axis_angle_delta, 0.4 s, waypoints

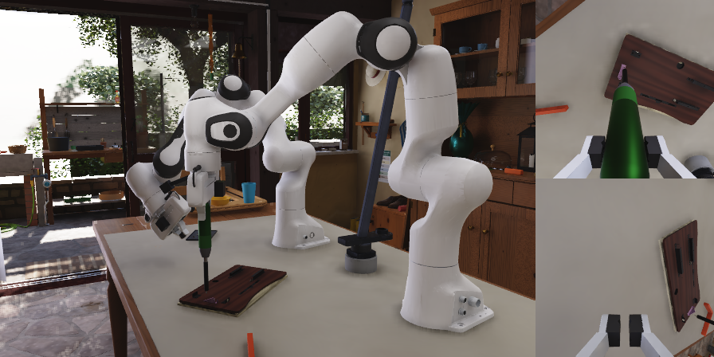R 484 -324 99, -47 48 -74, -24 74 63, 7. L 528 58 246, 0 -1 -100, -49 -87 0, 33. Camera 863 1145 487, -42 -90 -14, -90 43 -1

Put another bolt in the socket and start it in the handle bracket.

right position: -2.7 -9.3 -1.0; rotation: 0.08 -0.68 0.72 25.5; gripper: 0.9
left position: 0.0 0.0 0.1; gripper: 0.0
